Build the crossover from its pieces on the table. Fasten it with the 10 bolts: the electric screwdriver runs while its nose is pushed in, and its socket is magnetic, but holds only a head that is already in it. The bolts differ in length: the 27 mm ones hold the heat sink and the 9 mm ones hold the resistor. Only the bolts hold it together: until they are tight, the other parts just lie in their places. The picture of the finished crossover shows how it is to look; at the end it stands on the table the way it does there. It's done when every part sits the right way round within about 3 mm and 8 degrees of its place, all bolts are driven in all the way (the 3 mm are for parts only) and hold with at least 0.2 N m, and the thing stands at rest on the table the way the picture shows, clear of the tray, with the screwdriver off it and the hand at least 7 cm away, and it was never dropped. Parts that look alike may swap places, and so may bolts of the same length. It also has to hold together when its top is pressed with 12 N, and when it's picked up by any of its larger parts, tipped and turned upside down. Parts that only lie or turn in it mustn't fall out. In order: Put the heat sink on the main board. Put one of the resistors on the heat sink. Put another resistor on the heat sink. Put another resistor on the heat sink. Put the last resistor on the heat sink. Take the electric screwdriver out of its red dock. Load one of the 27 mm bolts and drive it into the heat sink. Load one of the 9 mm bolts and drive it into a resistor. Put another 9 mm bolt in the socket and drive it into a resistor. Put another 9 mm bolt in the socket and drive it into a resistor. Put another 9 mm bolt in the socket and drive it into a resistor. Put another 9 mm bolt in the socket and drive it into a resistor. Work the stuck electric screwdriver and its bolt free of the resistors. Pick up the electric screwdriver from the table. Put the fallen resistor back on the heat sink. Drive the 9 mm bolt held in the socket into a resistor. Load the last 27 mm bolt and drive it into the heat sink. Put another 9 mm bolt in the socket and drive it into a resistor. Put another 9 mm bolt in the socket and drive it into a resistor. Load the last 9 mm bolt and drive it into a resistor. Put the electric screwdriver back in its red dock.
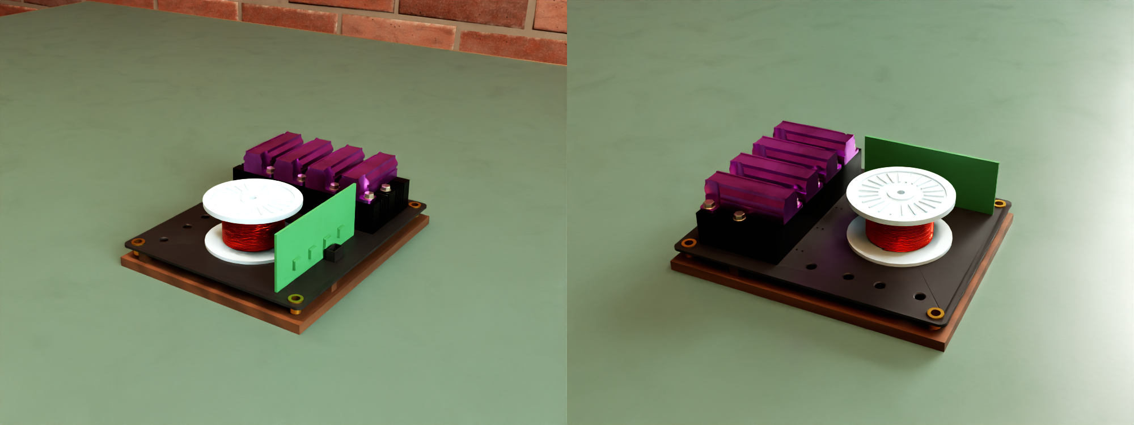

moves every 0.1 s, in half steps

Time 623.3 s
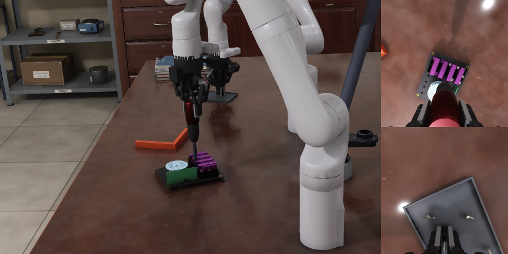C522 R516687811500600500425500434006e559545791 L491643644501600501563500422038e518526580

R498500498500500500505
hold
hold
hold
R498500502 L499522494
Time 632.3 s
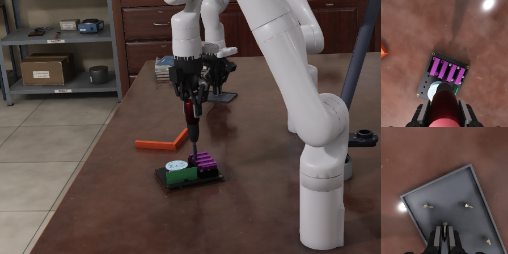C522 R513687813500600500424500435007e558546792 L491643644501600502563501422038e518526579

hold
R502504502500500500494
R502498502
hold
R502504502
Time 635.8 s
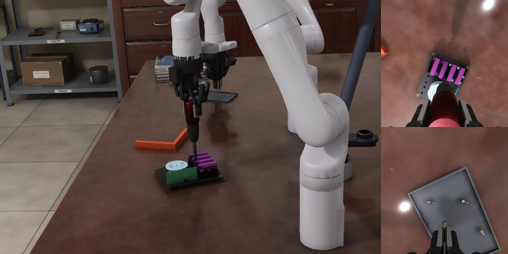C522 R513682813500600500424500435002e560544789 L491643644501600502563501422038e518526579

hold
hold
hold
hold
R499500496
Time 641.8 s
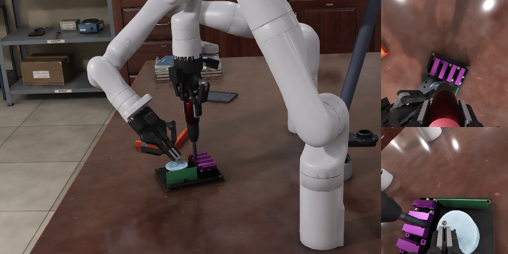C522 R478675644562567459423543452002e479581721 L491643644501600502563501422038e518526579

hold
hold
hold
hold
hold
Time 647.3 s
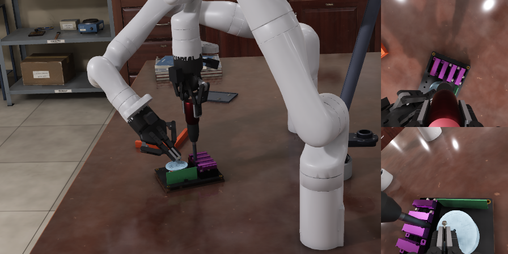C522 R478675644562567459423543452002e479581721 L491643644501600502563501423038e518526579

hold
hold
hold
hold
hold
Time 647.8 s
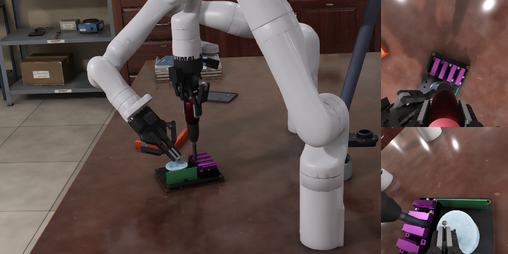C522 R478675644562567459423543452002e479581721 L491643644501600502563501422038e518526579

hold
hold
hold
hold
hold
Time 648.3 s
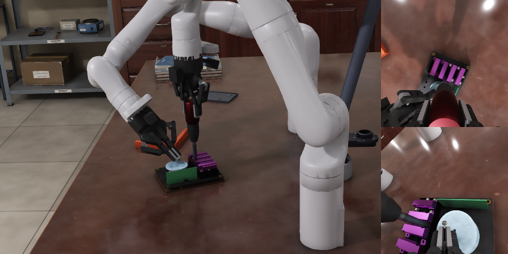C522 R478675644562567459423543452002e479581721 L491643644501600502563501422038e518526579

hold
hold
hold
hold
hold
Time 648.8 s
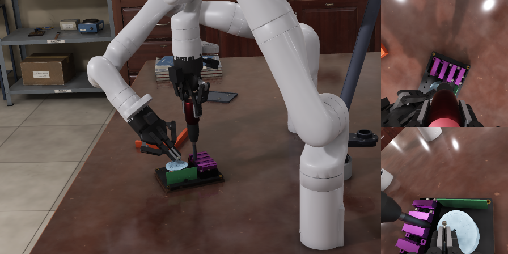C522 R478675644562567459423543452002e479581721 L491643644501600502563501422038e518526579

hold
hold
hold
hold
hold
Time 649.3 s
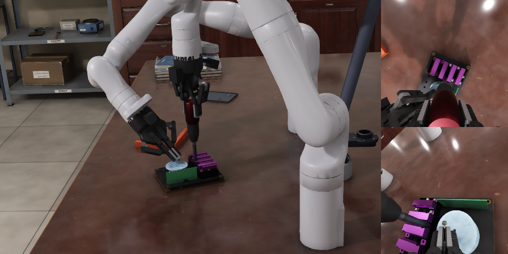C522 R478675644562567459423543452002e479581721 L491643644501600502563501422038e518526579

hold
hold
hold
hold
hold
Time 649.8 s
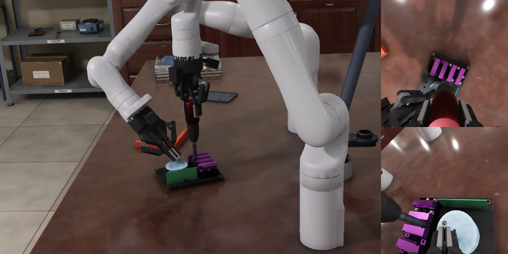C522 R478675644562567459423543452002e479581721 L491643644501600502563501423038e518526579

hold
hold
hold
hold
hold
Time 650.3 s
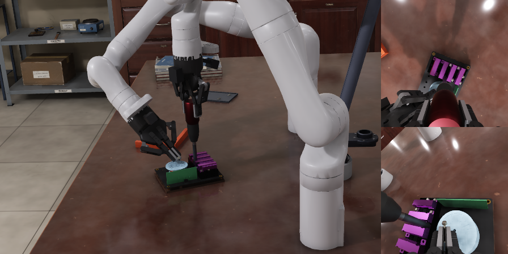C522 R478675644562567459423543452002e479581721 L491643644501600502563501423038e518526579

hold
hold
hold
hold
hold
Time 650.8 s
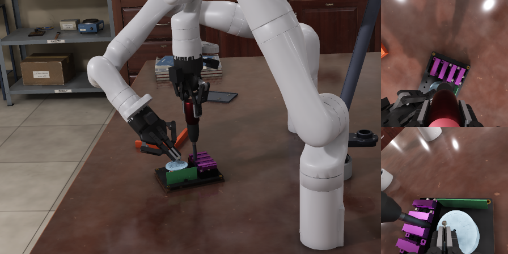C522 R478675644562567459423543452002e479581721 L491643644501600502563501423038e518526579

hold
hold
hold
hold
hold
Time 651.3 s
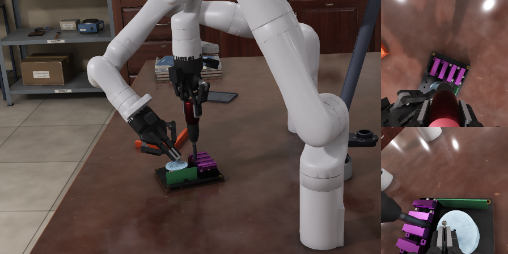C522 R478675644562567459423543452002e479581721 L491643644501600502563501423038e518526579

hold
hold
hold
hold
hold
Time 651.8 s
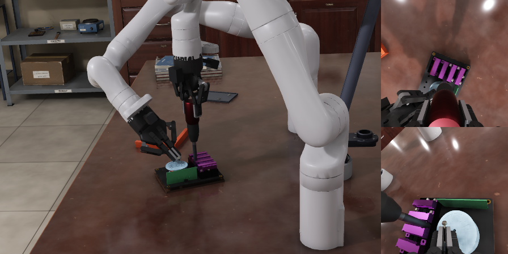C522 R478675644562567459423543452002e479581721 L491643644501600502563501423038e518526579

hold
hold
hold
hold
hold
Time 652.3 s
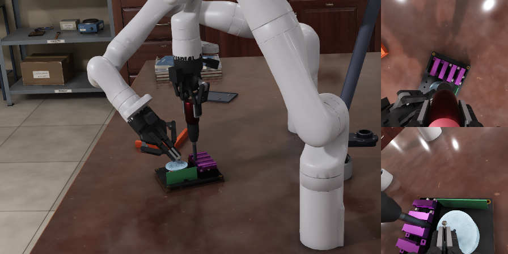C522 R478675644562567459423543452002e479581721 L491643644501600502563501422038e518526579

hold
hold
hold
hold
hold
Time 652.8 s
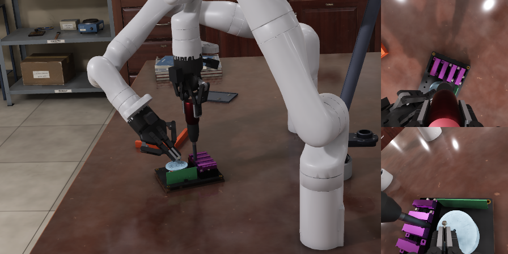C522 R478675644562567459423543452002e479581721 L491643644501600502563501422038e518526579

hold
hold
hold
hold
hold
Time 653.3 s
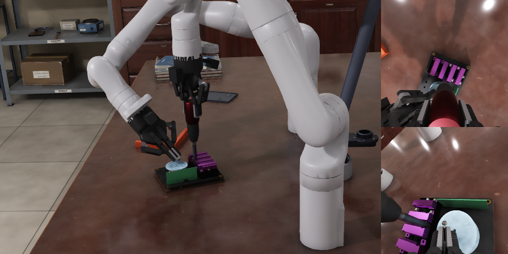C522 R478675644562567459423543452002e479581721 L491643644501600502563501423038e518526579

L501520494
L501516494
L501512494
L499506494
L499500494
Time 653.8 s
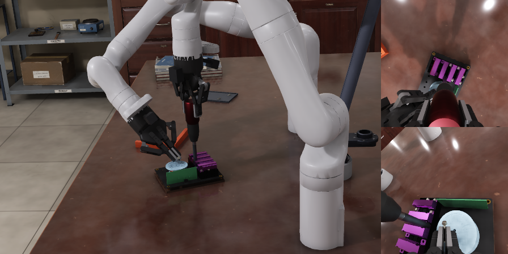C522 R478675644562567459423543452002e479581721 L491643644501600503563501422038e519526579

L499496494
L499494496
L497492496
L497490496
L497488496
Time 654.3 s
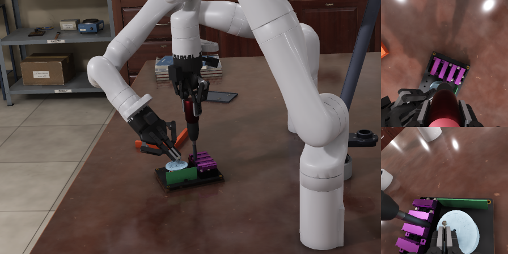C522 R478675644562567459423543452002e479581721 L491642644502600503563501423038e519526578

L500488498
hold
L500488502
L500488502
hold
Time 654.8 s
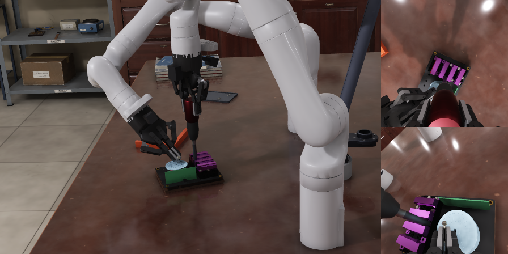C522 R478675644562567459423543452001e479581721 L491642644502600502563500423038e519526578

hold
hold
hold
hold
hold
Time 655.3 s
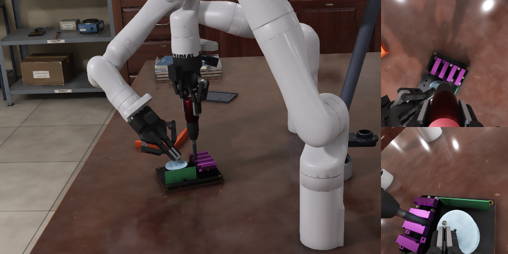C522 R478675644562567459423543452001e479581721 L491642644502600502563500423038e519526578

hold
hold
hold
hold
hold
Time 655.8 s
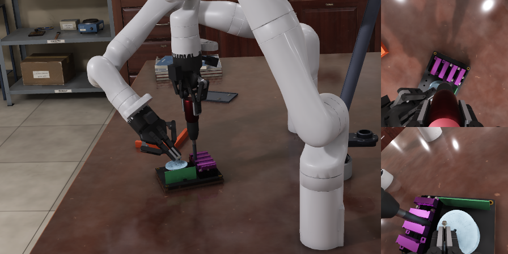C522 R478675644562567459423543452001e479581721 L491642644502600502563500423038e519526579

hold
hold
hold
hold
hold
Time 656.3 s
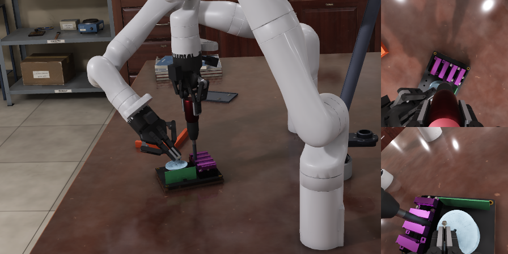C522 R478675644562567459423543452001e479581721 L491642644502600502563500423038e519526579

hold
hold
hold
hold
hold
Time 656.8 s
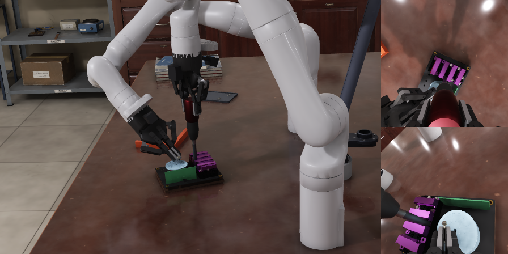C522 R478675644562567459423543452001e479581721 L491642644502600502563500423038e519526579

hold
hold
hold
hold
hold
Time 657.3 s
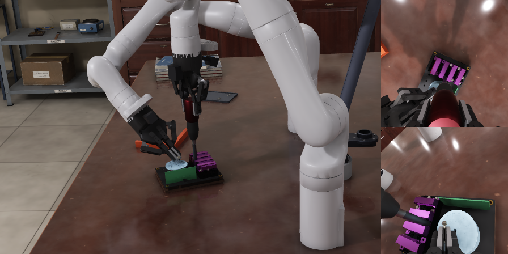C522 R478675644562567459423543452001e479581721 L491642644502600502563500423038e519526578

hold
hold
hold
hold
hold
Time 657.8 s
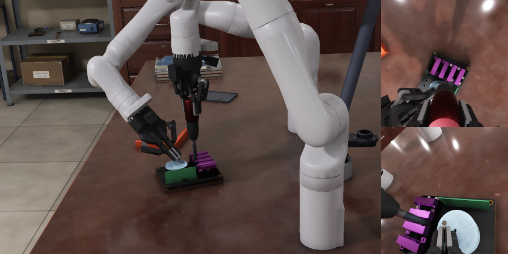C522 R478675644562567459423543452001e479581721 L491642644502600502563500423038e519526578

hold
hold
hold
hold
hold
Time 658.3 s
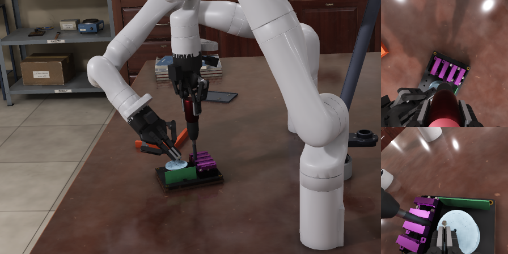C522 R478675644562567459423543452001e479581721 L491642644502600502563500423038e519526578

hold
hold
hold
hold
hold
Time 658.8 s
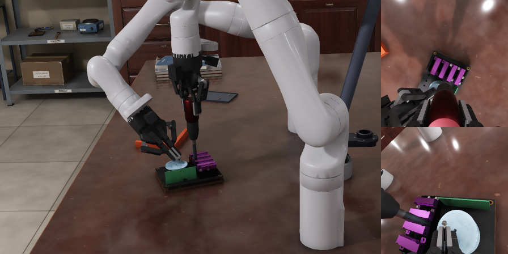C522 R478675644562567459423543452001e479581721 L491642644502600502563500423038e519526578

hold
hold
hold
hold
hold
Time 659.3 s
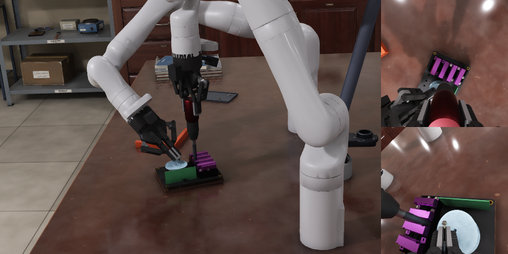C522 R478675644562567459423543452001e479581721 L491642644502600502563500423038e519526578

hold
hold
hold
hold
hold
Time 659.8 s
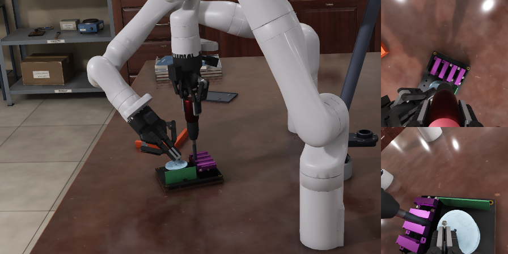C522 R478675644562567459423543452001e479581721 L491642644502600502563500423038e519526578

hold
hold
hold
hold
hold
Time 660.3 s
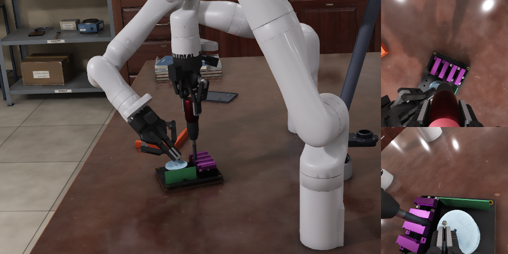C522 R478675644562567459423543452001e479581721 L491642644502600502563500423038e519526579

hold
hold
hold
hold
hold
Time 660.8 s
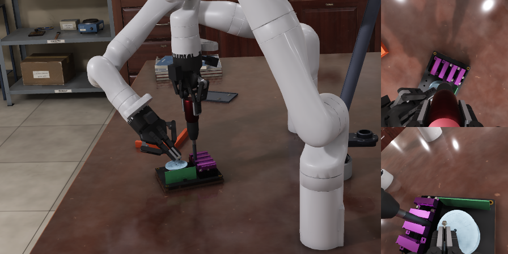C522 R478675644562567459423543452001e479581721 L491642644502600502563500423038e519526578

hold
hold
hold
hold
hold
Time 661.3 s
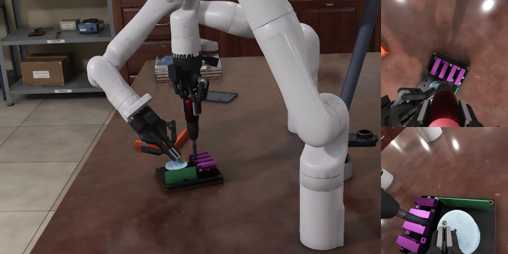C522 R478675644562567459423543452001e479581721 L491642644502600502563500423038e519526578

hold
hold
hold
hold
L500492500
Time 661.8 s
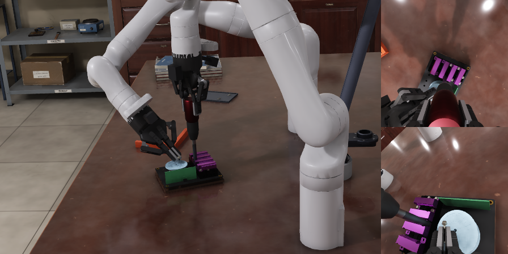C522 R478675644562567459423543452001e479581721 L491642644502600502563500423038e519526578

L500494500
L500498500
L502500500
L502500500
L500500500
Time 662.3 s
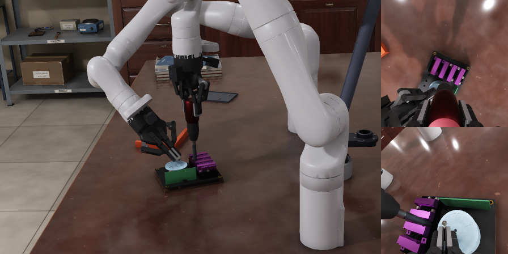C522 R478676644562567459423543453002e479581721 L491642644501600502563501423038e519526579

hold
hold
hold
L500500500
hold
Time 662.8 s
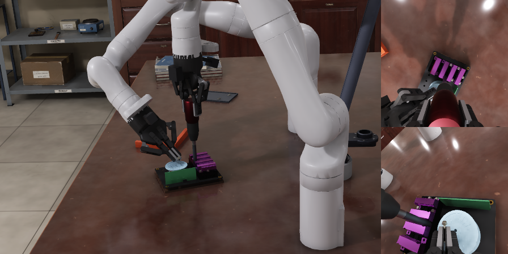C522 R478676644562567459423543453002e479581721 L491642644501600502563501423038e519526579

hold
hold
hold
hold
hold
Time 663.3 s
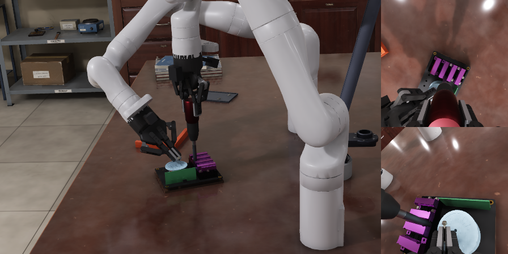C522 R478676644562567459423543452002e479581721 L491642644501600502563501423038e519526579

hold
hold
hold
hold
hold
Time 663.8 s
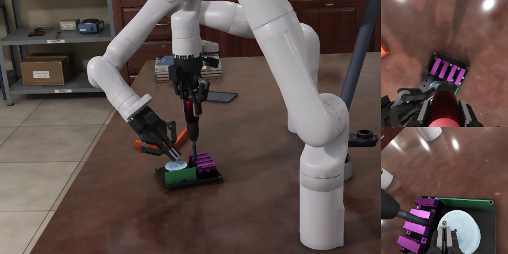C522 R478676644562567459423543452002e479581721 L491642644501600502563501423038e519526579

hold
hold
hold
hold
hold
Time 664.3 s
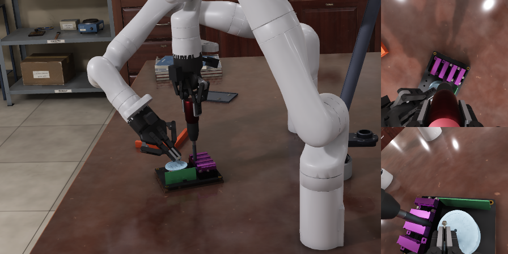C522 R478676644562567459423543452002e479581721 L491642644501600502563501423038e519526579

hold
hold
hold
hold
hold
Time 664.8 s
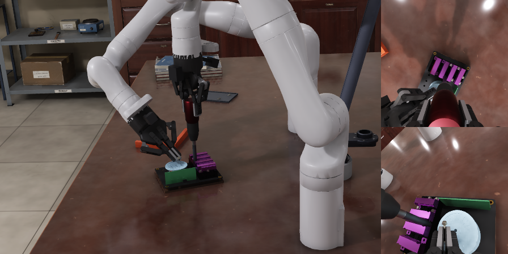C522 R478676644562567459423543452002e479581721 L491642644501600502563501423038e519526579

hold
hold
hold
L500500500502494500500
L500500500502486500500
